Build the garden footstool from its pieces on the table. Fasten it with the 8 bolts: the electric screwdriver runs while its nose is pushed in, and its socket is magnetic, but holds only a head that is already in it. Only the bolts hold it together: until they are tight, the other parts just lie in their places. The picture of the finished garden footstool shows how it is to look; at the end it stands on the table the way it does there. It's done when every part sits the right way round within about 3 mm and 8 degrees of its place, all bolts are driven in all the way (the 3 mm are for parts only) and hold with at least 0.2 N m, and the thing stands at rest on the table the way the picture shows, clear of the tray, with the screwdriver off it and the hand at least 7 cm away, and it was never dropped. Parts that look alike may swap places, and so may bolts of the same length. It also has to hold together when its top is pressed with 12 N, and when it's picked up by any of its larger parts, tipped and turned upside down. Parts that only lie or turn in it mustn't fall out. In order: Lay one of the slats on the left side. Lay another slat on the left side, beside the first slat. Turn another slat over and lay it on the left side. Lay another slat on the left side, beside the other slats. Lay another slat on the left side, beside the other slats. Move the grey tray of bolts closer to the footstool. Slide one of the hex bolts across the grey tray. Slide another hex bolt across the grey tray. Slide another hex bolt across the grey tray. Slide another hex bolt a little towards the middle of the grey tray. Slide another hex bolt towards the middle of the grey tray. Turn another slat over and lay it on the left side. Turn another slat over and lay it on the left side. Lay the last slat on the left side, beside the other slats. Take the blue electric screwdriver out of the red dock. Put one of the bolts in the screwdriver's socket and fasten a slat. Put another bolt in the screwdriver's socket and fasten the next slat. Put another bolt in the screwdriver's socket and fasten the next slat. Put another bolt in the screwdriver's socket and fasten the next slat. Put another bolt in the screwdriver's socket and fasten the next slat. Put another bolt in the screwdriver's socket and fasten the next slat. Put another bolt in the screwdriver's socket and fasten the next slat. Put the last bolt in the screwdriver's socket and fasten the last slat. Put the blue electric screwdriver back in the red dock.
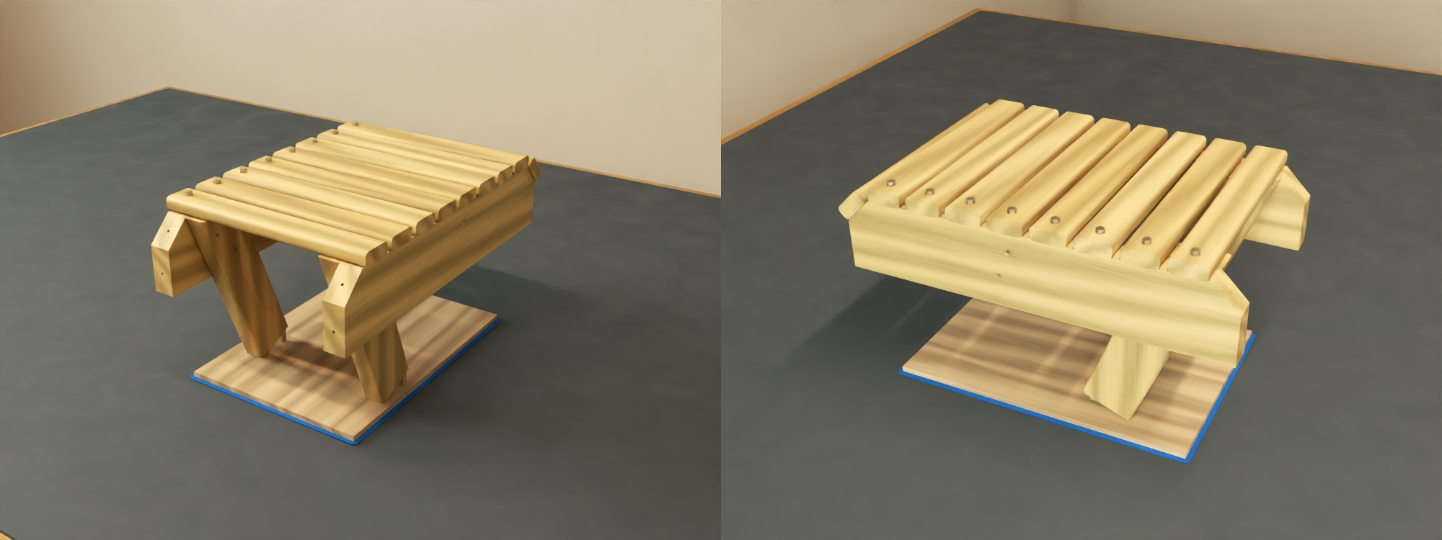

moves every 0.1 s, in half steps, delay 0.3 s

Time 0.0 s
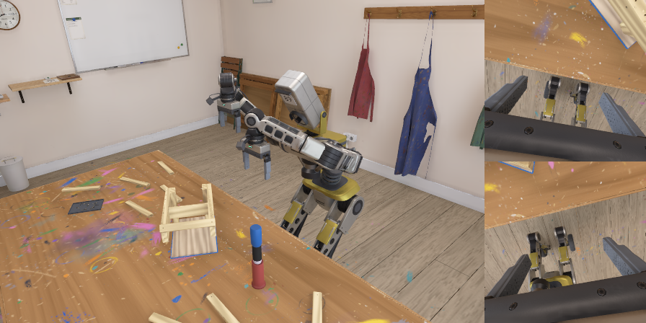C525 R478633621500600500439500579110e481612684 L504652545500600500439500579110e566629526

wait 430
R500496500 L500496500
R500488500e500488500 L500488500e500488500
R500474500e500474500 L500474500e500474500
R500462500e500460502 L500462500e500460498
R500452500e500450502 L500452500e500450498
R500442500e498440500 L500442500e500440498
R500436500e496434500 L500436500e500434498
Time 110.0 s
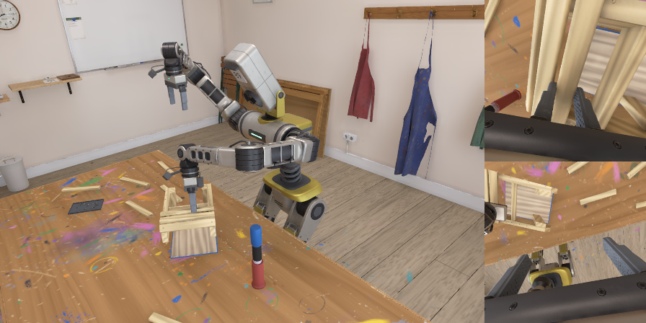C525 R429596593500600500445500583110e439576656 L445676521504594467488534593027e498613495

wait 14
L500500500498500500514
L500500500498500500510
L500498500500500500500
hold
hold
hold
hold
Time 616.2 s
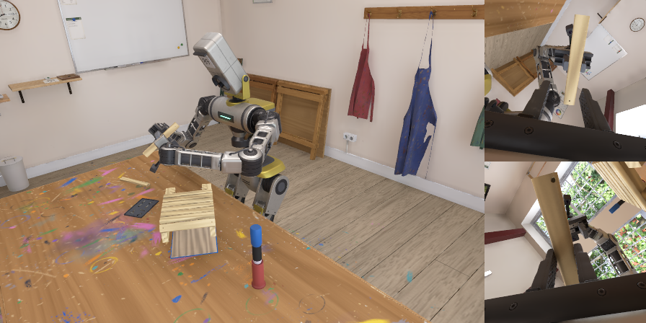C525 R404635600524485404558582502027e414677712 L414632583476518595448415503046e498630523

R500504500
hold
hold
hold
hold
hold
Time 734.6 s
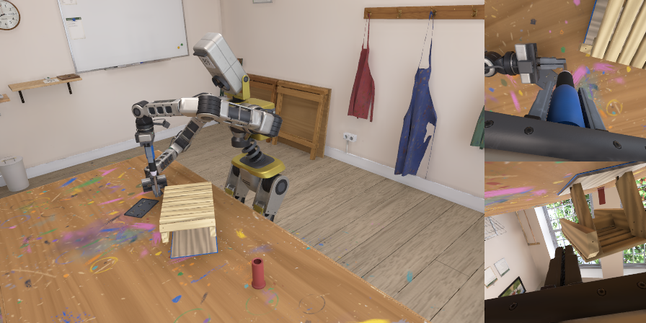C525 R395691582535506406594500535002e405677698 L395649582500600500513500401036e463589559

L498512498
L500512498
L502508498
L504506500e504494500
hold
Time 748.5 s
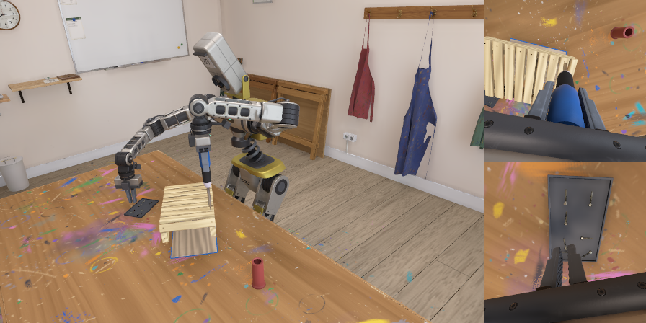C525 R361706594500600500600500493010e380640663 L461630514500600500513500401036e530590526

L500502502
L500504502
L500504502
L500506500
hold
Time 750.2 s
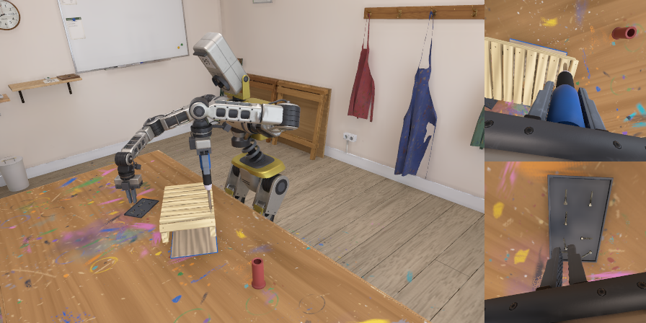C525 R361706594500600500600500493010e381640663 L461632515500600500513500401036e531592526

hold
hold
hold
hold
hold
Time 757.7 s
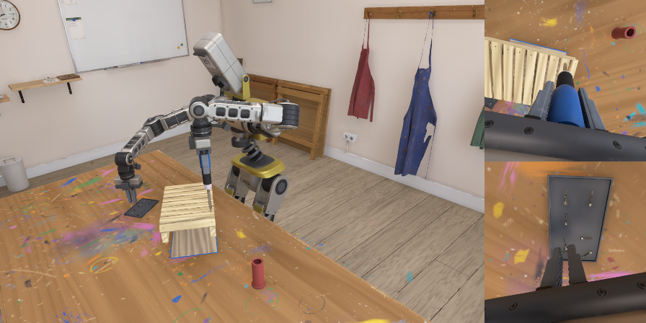C525 R361706594500600500600500493010e380640663 L461632514500600500513500401036e531591526

L500504500
hold
hold
hold
hold
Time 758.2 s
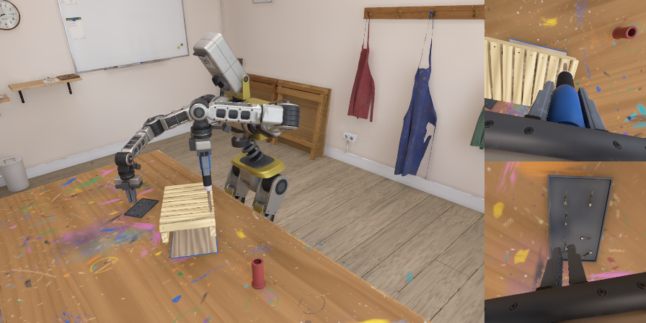C525 R361706594500600500600500492010e380640663 L461633515500600500513500401036e531592526

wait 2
L500500500
L500502500
L500506502
L500504502
L500504500
L500504500
L500504500
L500504500
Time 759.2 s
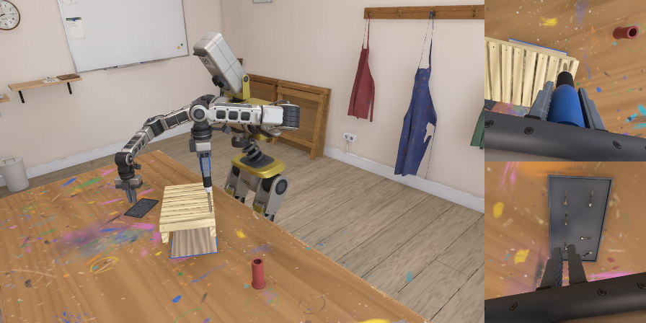C525 R361706594500600500600500492010e380640663 L461634515500600500513500401036e531592526

L500504500
L500506500
L500508500
hold
hold
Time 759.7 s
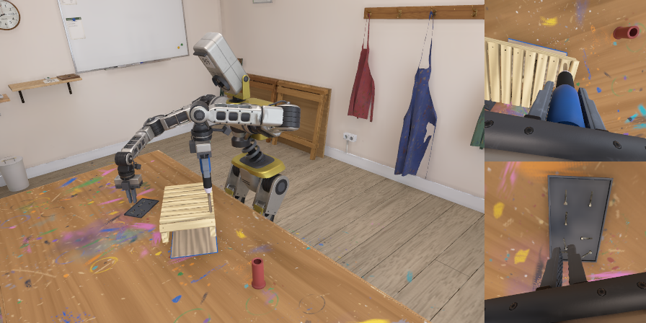C525 R361706594500600500600500492010e380640663 L461635515500600500513500401036e531592526

L500508500
hold
hold
hold
hold
hold
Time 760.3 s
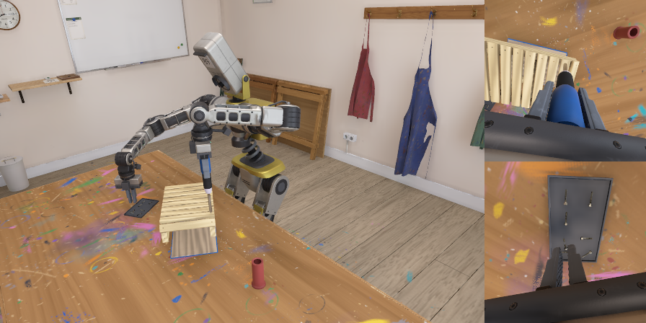C525 R361706594500600500600500492010e380640663 L461636515500600499513499401036e531593526

hold
hold
Le490570475
hold
L502510496
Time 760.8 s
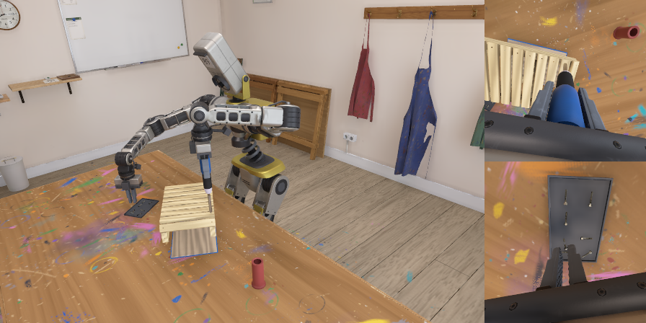C525 R361706594500600500600500493010e380640663 L461636515500600499513499401036e531593526

hold
hold
hold
L500508500
hold
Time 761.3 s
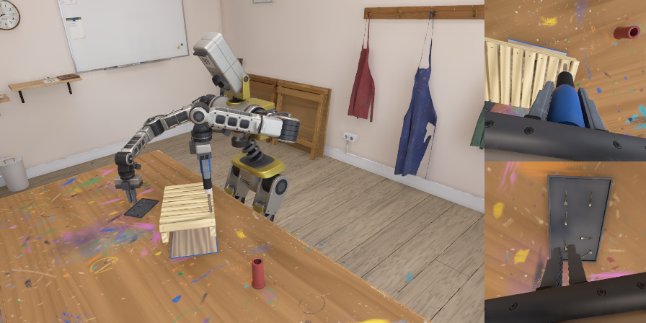C525 R361706594500600500600500493010e380640663 L461636515500600500513500401036e530601523

L500508500
L500510498
hold
hold
hold
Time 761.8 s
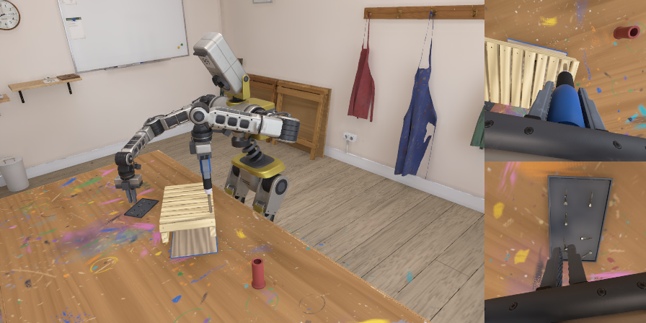C525 R361706594500600500600500492010e380640663 L461636515500600499513499401036e530601523

L500510500
hold
hold
hold
hold
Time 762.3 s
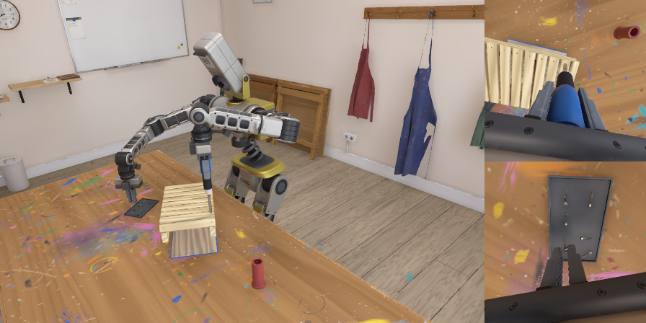C525 R361706594500600500600500492010e380640663 L461637515500600500513499401036e530601523

L500510498
hold
hold
R500504500
R498508500
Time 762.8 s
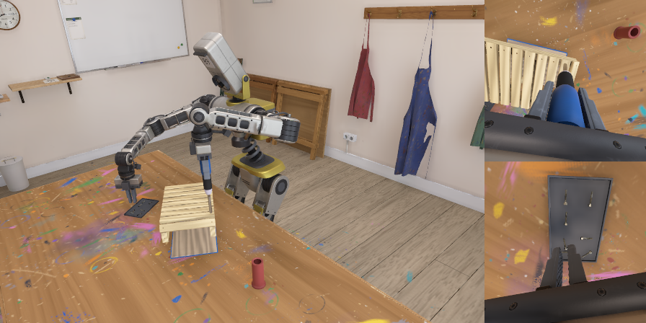C525 R361706594500600500600500493010e380640663 L461637515500600499513499401036e530601522

R498516500 L500510500
R498526498
R500532500
R500534502
R500530500
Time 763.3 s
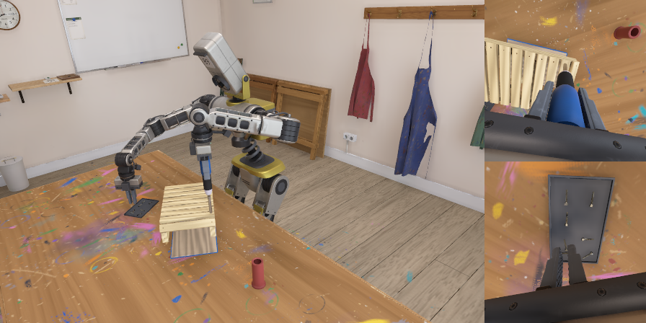C525 R361707594500600500600500492010e381641663 L461637515500600499513499401036e530602522

R498526498
R498520498
R498512498
R498506500
R500502500 L500510500
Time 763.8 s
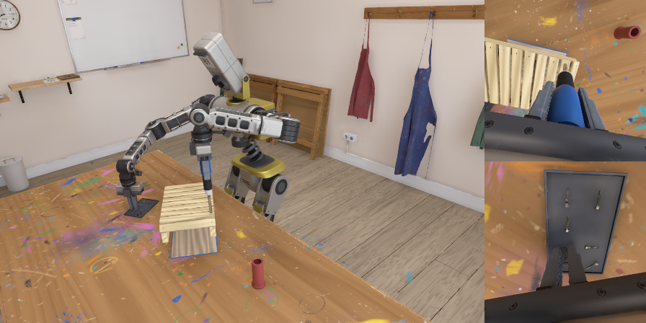C525 R361715594500600500600500493010e382644661 L461637515500600499513499401036e530602522

R500502500500500500497
hold
hold
R500502500500500500497
hold
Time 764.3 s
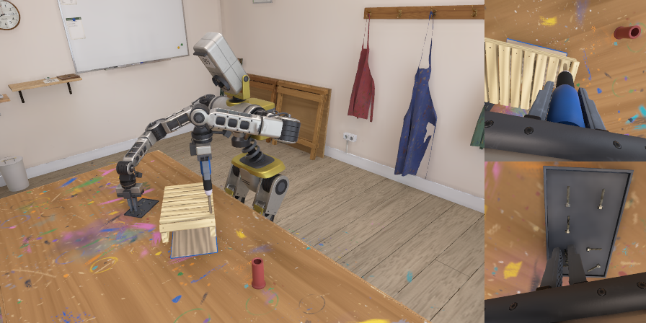C525 R361717594500600500600500493010e383645661 L461637515500600499513499401036e530602522

L500510498
hold
hold
R500502500502500500508 L500508500
hold
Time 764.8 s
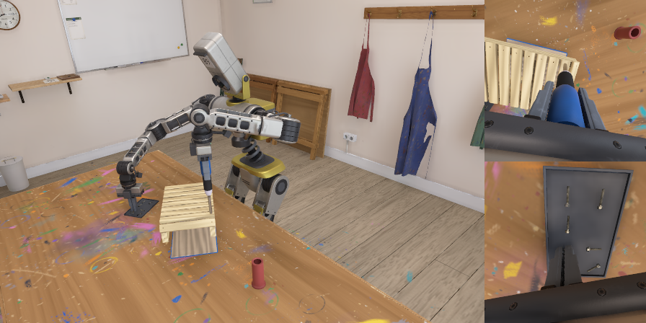C525 R361717594500600500600500493002e383645661 L461638515500600499514499401036e530602522

hold
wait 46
R500500500
R500488498498500500500 L500504498
R502472496494498498500 L500496498
R514454493477494492500 L502484500
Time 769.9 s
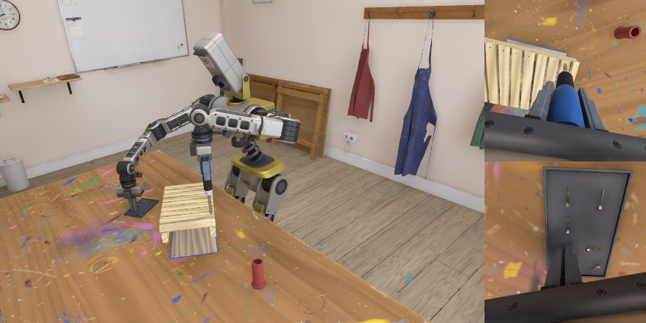C525 R361717594500600500600500493002e383645660 L461638515500600499513499401036e530602522

R530446492461488487500 L498470504
R541450491449484484500 L485438517
R549458488441482482500 L468422534e461450513
R551466488437484482500 L450434554e449442520
R549468486435484485500 L437456571e444440524
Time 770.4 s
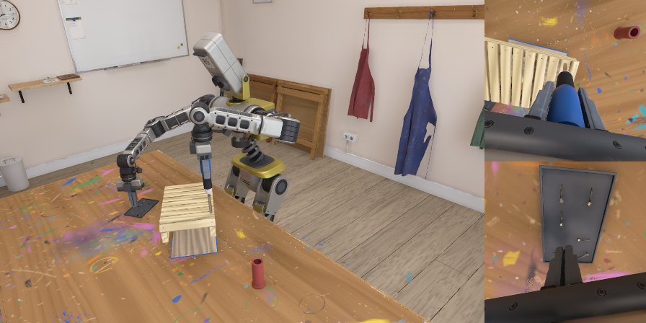C525 R364709593505599485600495498002e380643670 L461635515500600500513500401036e529601523

R549472486433484487500 L429472579e440448526
R549474484433486489500 L427482579
R551476486433488491500 L425488577
R549476486433490491500 L423492578
R547480487435494493500 L423498578e424476535
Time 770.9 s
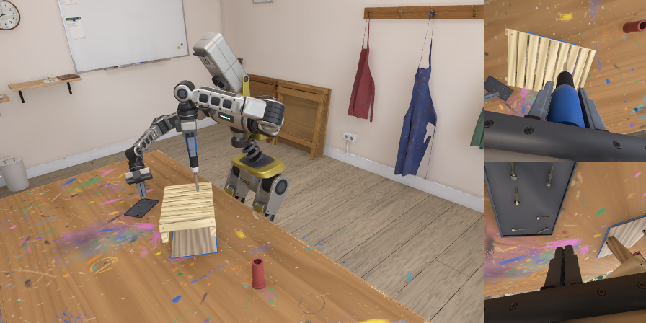C525 R377699589524574437597485520002e383650693 L447620530501600500513500401036e516587528

R545482485439496494500 L423502580
R539486481450496496500 L425508577
R531490482462498497500 L425514577
R521494480478500498500 L425520577
R513498483490500499500 L425526577
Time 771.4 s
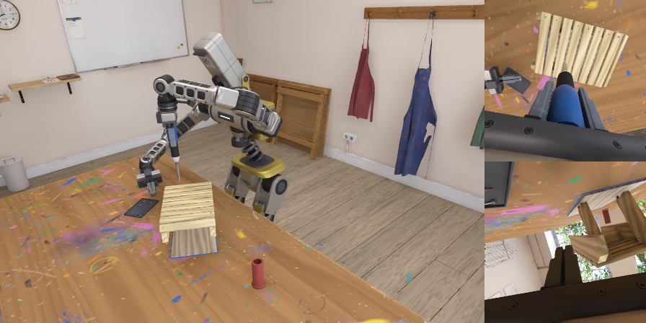C525 R390693586534525409594495533002e396667702 L427619551501600500513500401036e495581536

L427534573
L433542569
L444554560
L457564547
L472564528
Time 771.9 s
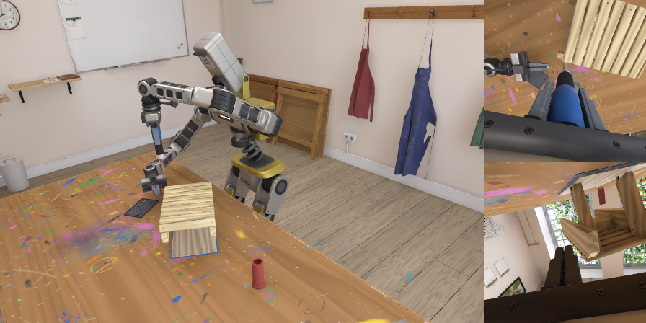C525 R395691582535506406594500535002e404676698 L407626571501600500513500401036e474583550

L483556515e484520507
L494538504
L500522500
L502508498
hold
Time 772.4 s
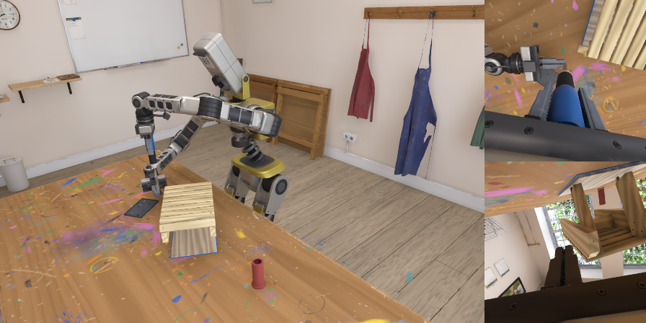C525 R395691582535506406594500535002e404676698 L397642582500600500513500401036e464590557

hold
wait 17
L498500500
L496502498
L494506498
L492512499
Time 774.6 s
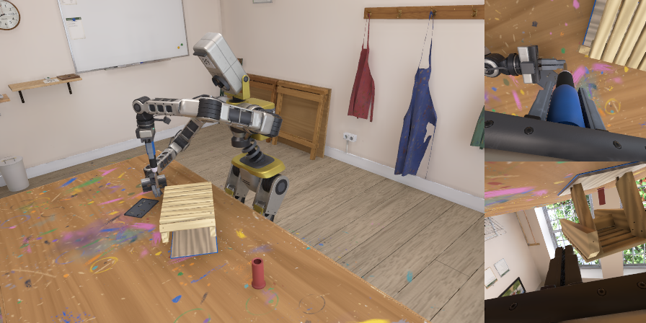C525 R395691582535506406594500535002e404676698 L397645582500600500513500401036e464591557

L494514500
L496512500
L500508498
L500508498
L500508500
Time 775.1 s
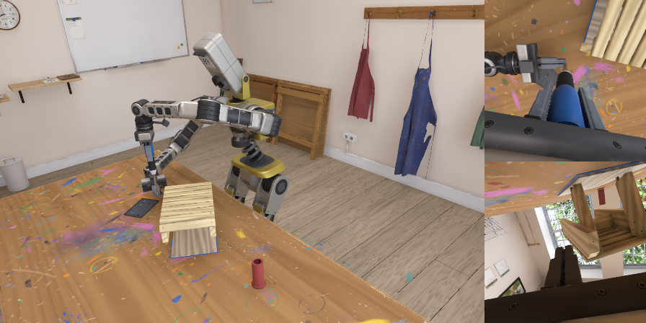C525 R395691582535506406594500535002e404676698 L395648582500600500513500401036e462592557

L500508500
L500508500
L498512498
L498512498
R502494498498500500508 L500510500
